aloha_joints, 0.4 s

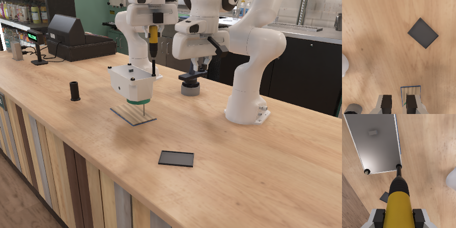R joints 32 -1 25 115 1 64 -17, 359 108 360, 0 1 -100, -96 28 0, 32. L joints -10 -36 6 157 4 59 -110, 400 383 300, 0 0 -100, 97 -22 0, 17. Camera 1115 960 547, -65 -64 -42, -71 70 2
[-0.167, -0.621, 0.097, 2.744, 0.069, 1.022, -1.922, 0.22, 0.556, -0.009, 0.443, 2.009, 0.015, 1.124, -0.289, 0.40]

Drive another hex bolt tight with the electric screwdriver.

[-0.167, -0.621, 0.098, 2.744, 0.069, 1.022, -1.922, 0.22, 0.558, -0.005, 0.444, 2.017, 0.010, 1.117, -0.283, 0.00]
